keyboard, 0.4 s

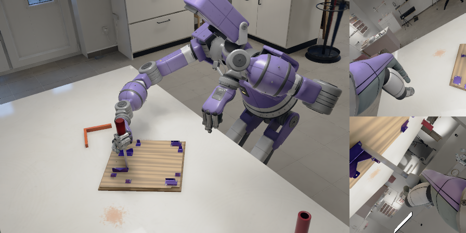R -287 823 1067, -58 4 -81, 81 4 -58, 0, tips 35 64 102, 21 41 64, 5 40 64, -10 37 58. L 85 664 947, 0 100 0, 68 0 73, 5, tips 15 -32 124, 15 -62 125, 7 -44 74, -10 -41 66. Base. Camera 983, -3 55 84, 100 6 0

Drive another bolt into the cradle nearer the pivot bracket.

R> s3 index -1 0 0
